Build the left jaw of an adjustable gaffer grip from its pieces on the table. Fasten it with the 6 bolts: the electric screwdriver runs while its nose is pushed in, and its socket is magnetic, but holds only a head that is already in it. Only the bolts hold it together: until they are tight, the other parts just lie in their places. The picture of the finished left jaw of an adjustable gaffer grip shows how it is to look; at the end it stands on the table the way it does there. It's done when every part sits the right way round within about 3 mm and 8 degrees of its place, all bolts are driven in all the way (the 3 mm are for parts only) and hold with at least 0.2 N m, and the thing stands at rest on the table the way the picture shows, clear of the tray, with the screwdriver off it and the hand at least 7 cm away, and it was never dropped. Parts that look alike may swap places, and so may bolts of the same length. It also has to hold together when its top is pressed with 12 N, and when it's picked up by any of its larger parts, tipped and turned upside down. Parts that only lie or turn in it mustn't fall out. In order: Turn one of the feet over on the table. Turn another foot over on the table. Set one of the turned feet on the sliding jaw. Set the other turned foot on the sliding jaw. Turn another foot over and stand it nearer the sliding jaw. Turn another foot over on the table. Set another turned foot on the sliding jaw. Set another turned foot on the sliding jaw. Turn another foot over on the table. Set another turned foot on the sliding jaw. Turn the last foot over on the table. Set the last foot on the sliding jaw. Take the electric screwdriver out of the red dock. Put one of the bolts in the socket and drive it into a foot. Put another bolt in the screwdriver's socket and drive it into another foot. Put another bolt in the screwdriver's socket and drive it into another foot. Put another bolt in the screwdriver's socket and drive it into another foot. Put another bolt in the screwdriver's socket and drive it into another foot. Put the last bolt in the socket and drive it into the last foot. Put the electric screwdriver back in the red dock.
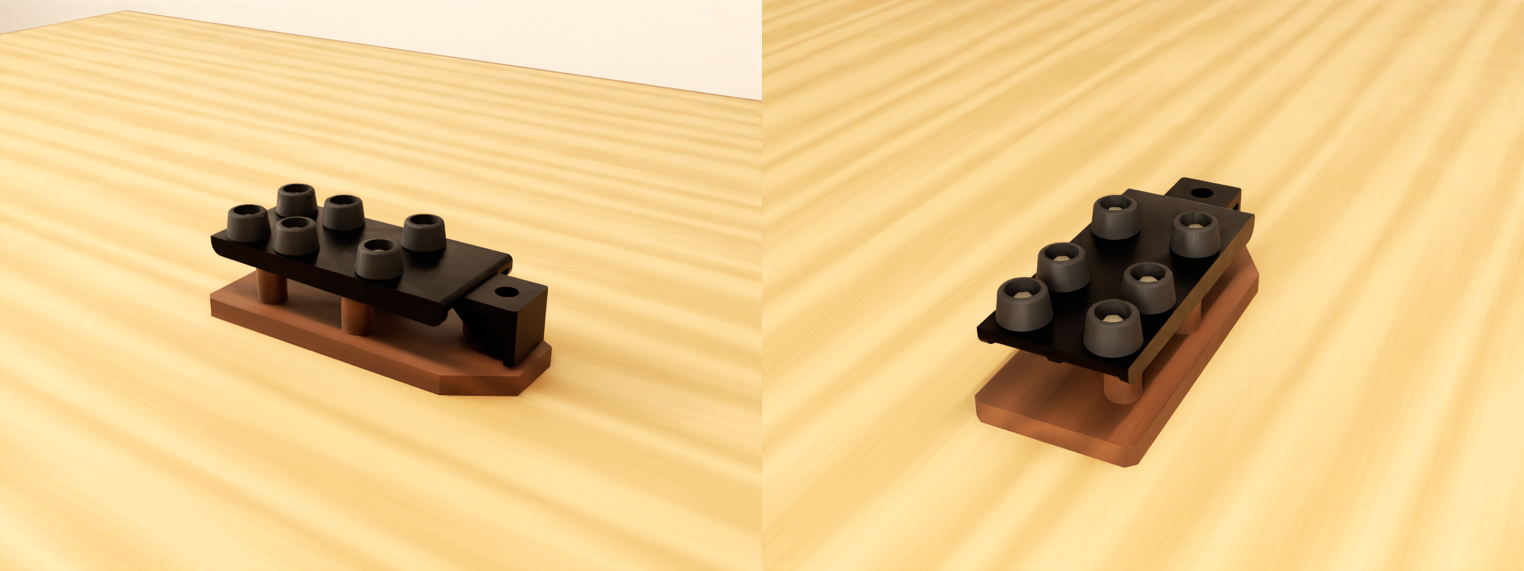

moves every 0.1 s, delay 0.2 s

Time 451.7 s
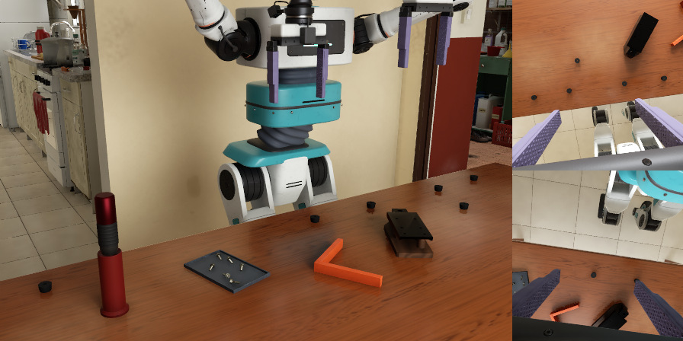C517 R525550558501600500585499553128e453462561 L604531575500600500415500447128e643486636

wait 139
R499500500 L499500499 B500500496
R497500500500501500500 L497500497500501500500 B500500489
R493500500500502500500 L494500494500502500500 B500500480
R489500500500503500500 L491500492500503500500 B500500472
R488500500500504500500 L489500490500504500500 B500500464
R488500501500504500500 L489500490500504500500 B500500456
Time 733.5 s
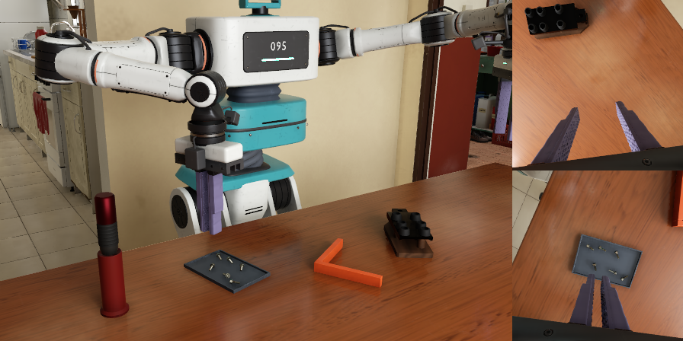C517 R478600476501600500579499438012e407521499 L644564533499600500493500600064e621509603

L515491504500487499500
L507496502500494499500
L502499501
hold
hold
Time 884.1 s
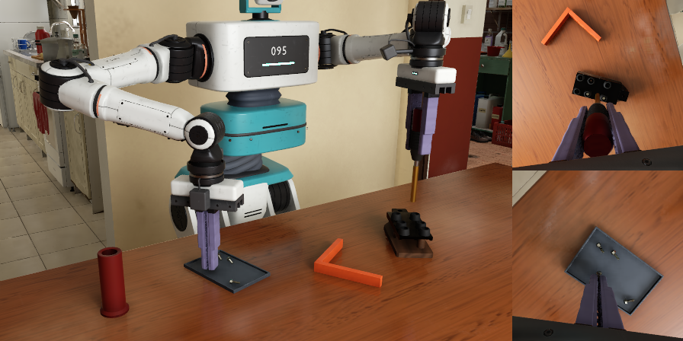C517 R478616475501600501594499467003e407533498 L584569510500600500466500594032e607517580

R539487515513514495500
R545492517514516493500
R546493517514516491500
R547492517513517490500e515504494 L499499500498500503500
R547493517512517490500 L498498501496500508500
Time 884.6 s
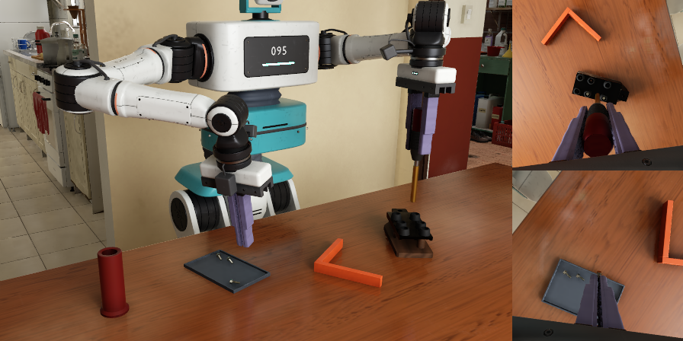C517 R500608483515596522583500444003e418534492 L584569510500600500466500594032e607517580

R548492517511516489500 L498499503495500514500
R547492518511516488500 L495500503493500520500
R548492517511517487500 L494501503492500523500
R548493516510517486500 L494502503491500524500
R548492516508517486500e504509500 L494503502492500520500
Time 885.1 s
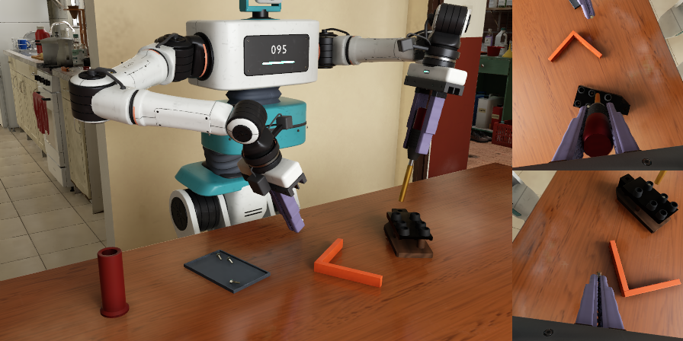C517 R526604492543584533561500421003e425539490 L582570511471595489466501594032e615525589

R548491517507516486500 L496503501495500514500
R545493516506514487500 L497502500498500507500
R539498514504510490500
R534502513502506493500
R531504512501504496500 L500499500500500500500
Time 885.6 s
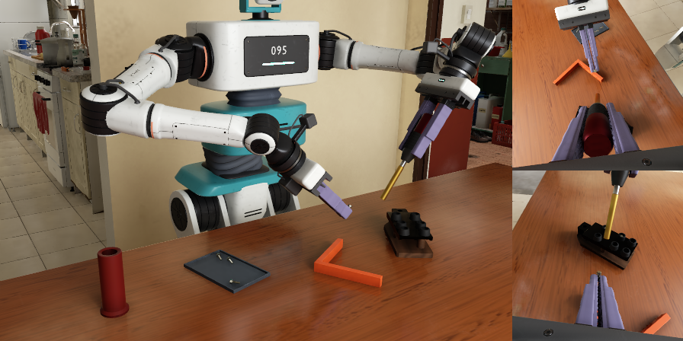C517 R551600501569567528537500407003e430545490 L580571511451585482466500594032e619533596

R525505509
R519504506499501499500
R511503504e510499498
hold
R500500500500500500500
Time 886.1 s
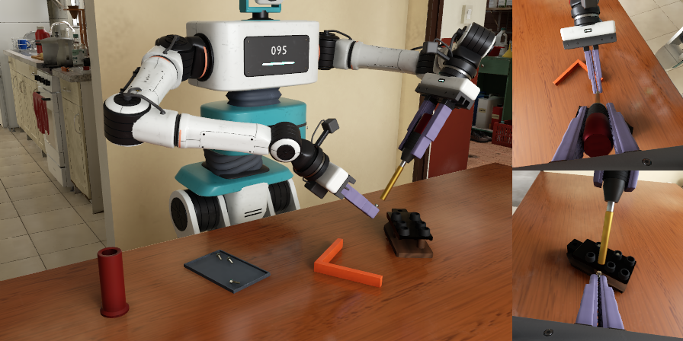C517 R563603505573564526534500406003e440548489 L580571511451585482466500594032e619533596

hold
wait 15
L500500501
L498503501
L497505500
L497505500
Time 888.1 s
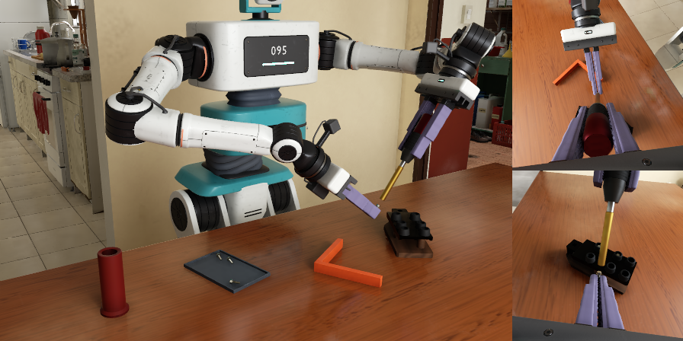C517 R563603505573564526534500406003e440547489 L580572512451585482466500594032e619533596

R500499500 L498503500
hold
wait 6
L499500500
hold
L499501500
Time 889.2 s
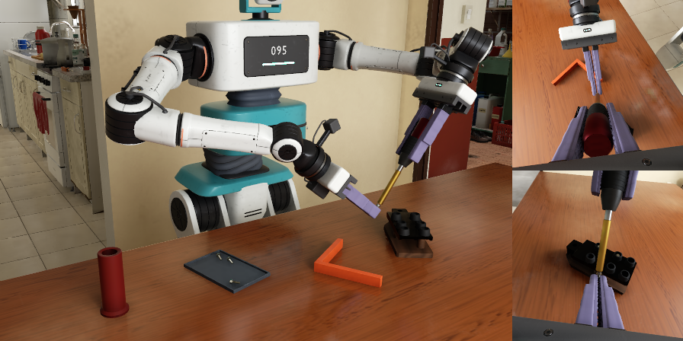C517 R563602505573564526534500406003e440547489 L579573511451585482466500594032e619534596

L498501501
L498500501
L499499500
L499499498
L499500497
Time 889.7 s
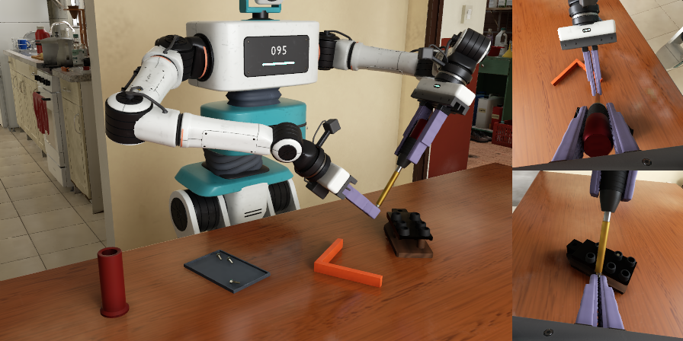C517 R563603505572564526534500406003e440547489 L578574512451585482466501594032e619534596

L500501498
L501501500499500501500
L501501501
L500501502
L499501502
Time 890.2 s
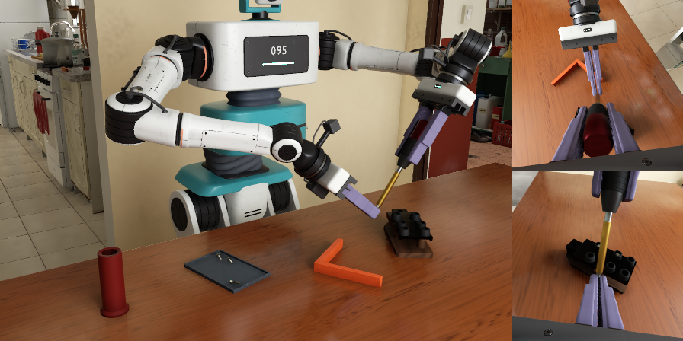C517 R563603505572564526534500406003e440547488 L579574511451585482466500594032e619534596

L498501501
L497500500
L497500499
L497500498
L499501498
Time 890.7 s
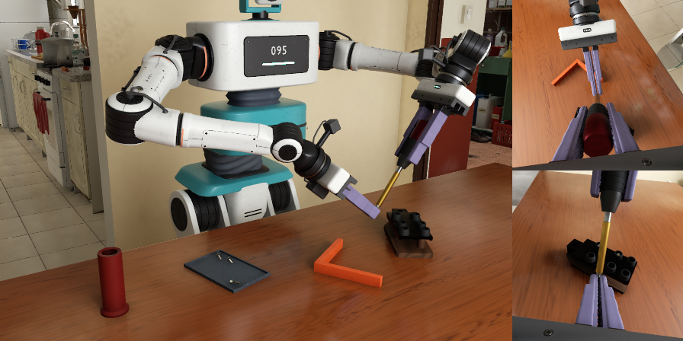C517 R563603505572564526534500406003e440547489 L578574511451585481465501594032e619534597

hold
L500502499
L500502500
L500502501
L499502501
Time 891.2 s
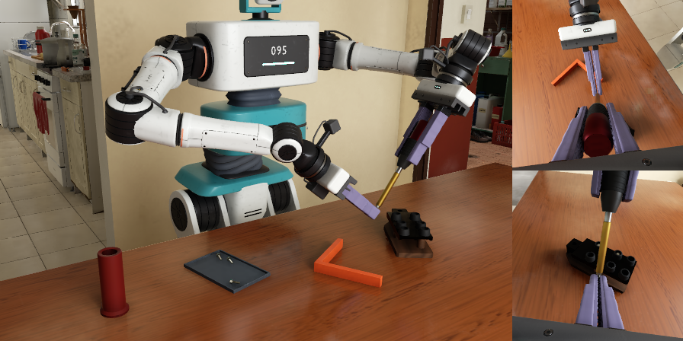C517 R563603505572564525534500406003e440547489 L579575511451585482466500594032e619535596

L498502500
hold
L498501499
hold
L498501500
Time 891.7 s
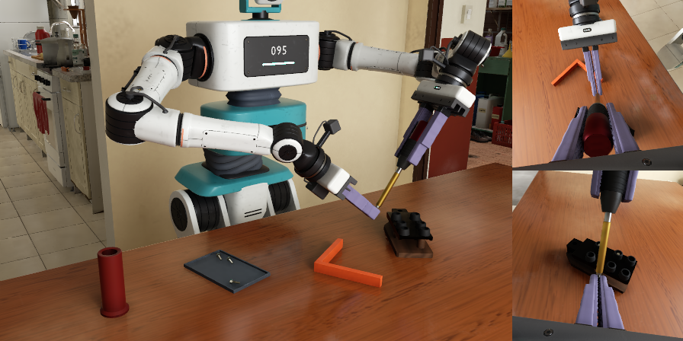C517 R563603505572564526534500406003e440547488 L578575511451585481466501594032e619535596

hold
hold
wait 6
L498502499
L497503499
L497504499
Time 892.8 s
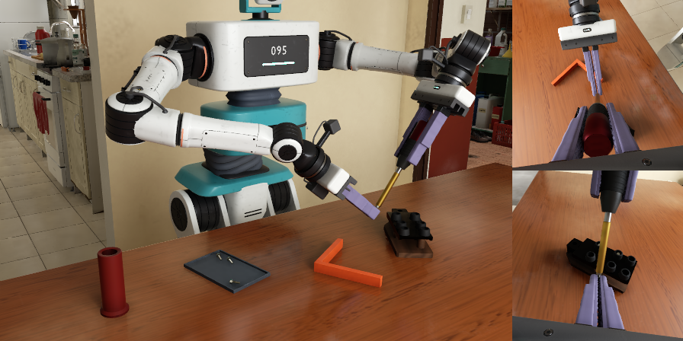C517 R563603505572565526534500406003e440547489 L578575511451585481466501594032e619535596

L497504499
L496504499
L495504499
L496503499
hold
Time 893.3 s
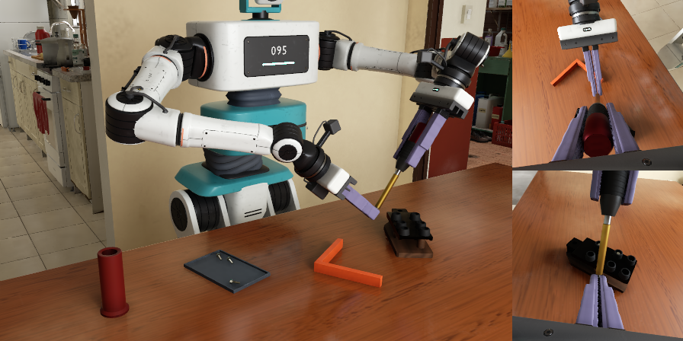C517 R563603505572565525534500406003e440547488 L577576511451585481466501594032e618535596

L499501500
L501499501
L501498501
hold
hold
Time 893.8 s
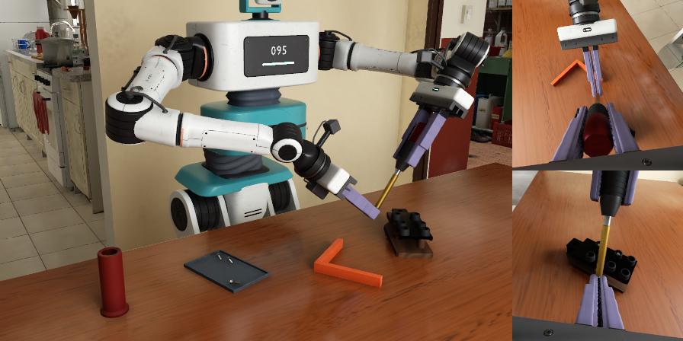C517 R563603505572564526534500406003e440547488 L578575511451585481466501594032e619535596

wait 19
R501499500500500499514
R501499500500500499509
hold
hold
R500499501501500500500
hold
hold
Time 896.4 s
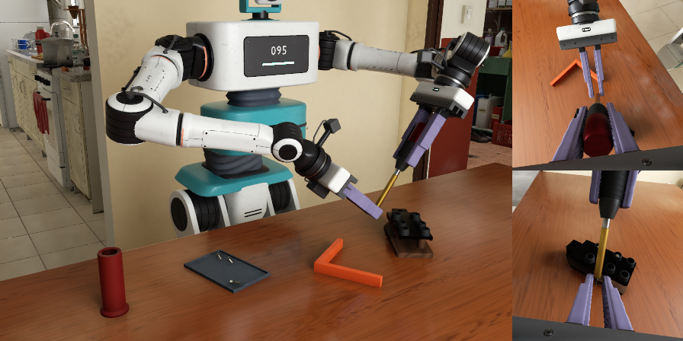C517 R564602505573564526534499406012e440547488 L578576511451585481466501594032e619535596

hold
hold
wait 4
L502495501
L506489502
L510485498502501496500
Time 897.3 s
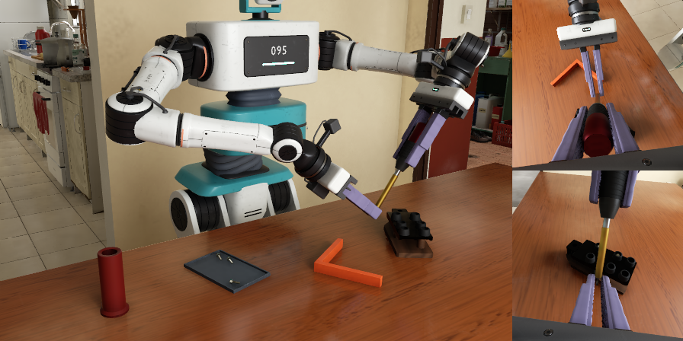C517 R564602505572564526534500406012e440547489 L578575511451585481466501594032e619535596

L512485490504500489500
R500498501500500500495 L511489480507500481500
R501495504 L511494472509500475500
R510494510 L509497470509500473500
R525497520 L508501473508500476500
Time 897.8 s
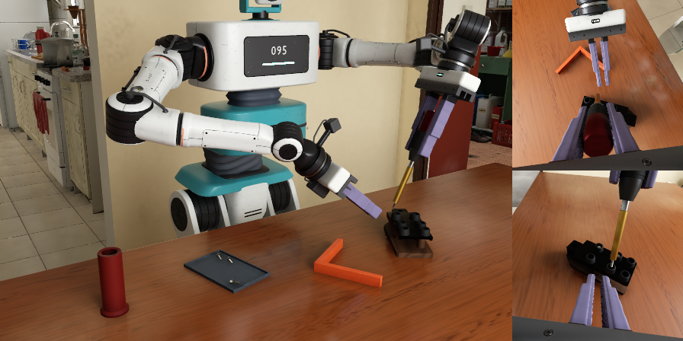C517 R564601506572564526534500406008e440547488 L584569504474596491467500594032e610523582

R537500528 L506505480505500483500
R542501531 L504510489502500491500
R539501528 L502510496500500496500
R531504524
R519509516
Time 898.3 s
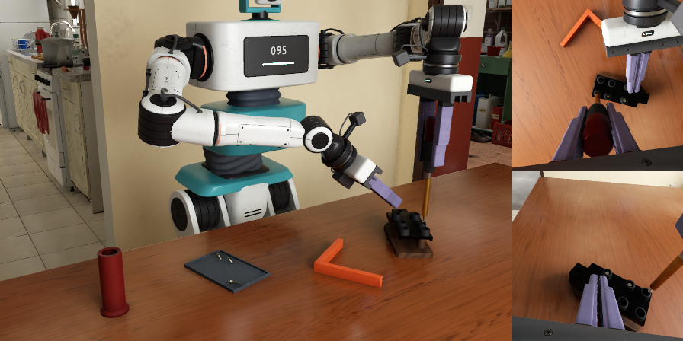C517 R582601520572564526534500406004e460549489 L586573495500600499467501594032e595517569

R508515507
R502516501
R501511500
R500506500
hold
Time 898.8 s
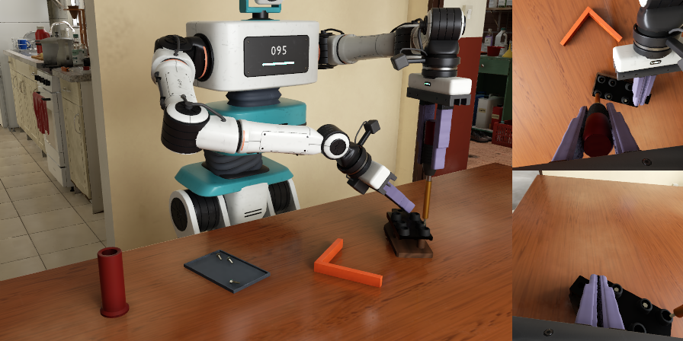C517 R588608524572564526534500406004e466553491 L586573495501600499467501594032e595517569

hold
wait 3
R500503500
R500504500
R499506500
hold
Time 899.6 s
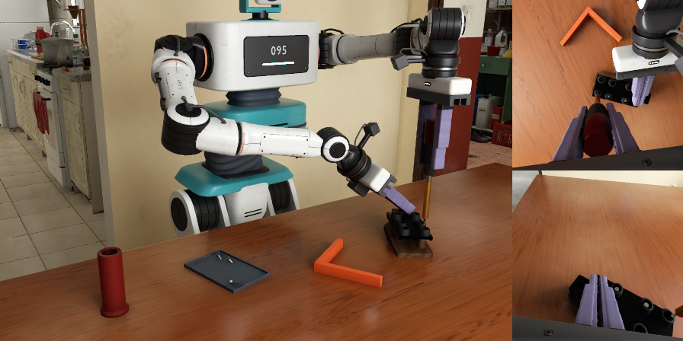C517 R588608524573563526534500406004e466553491 L586573495501600499467501594032e595517569

R498507500
hold
hold
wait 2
R498508500e500506502
hold
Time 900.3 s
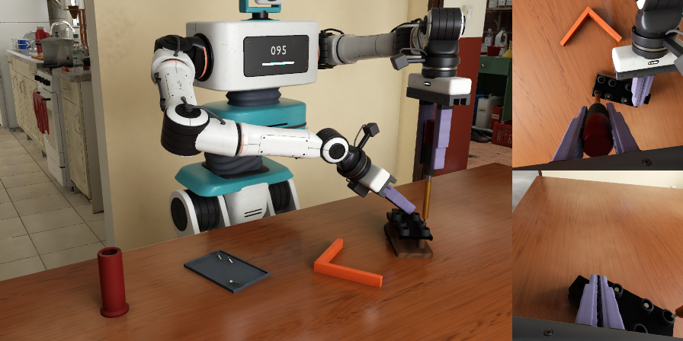C517 R588608524573563526534500406004e466554491 L586573495501600499467501594032e595517569

hold
R498509500
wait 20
L502502500
L503504500
L502505500
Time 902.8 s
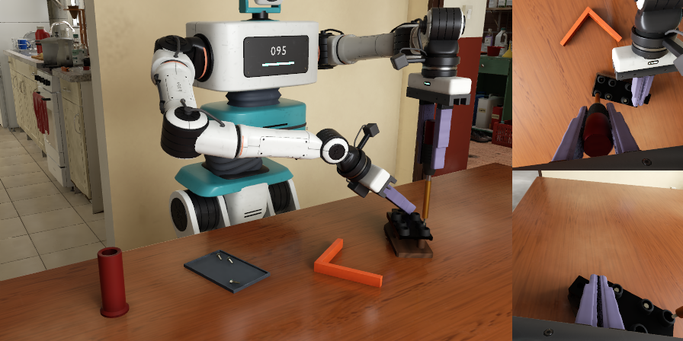C517 R588608524574562526534500406004e465555492 L586573495501600499467501594032e595517569

L501504500
L500504500
L500504499
L500503499
hold
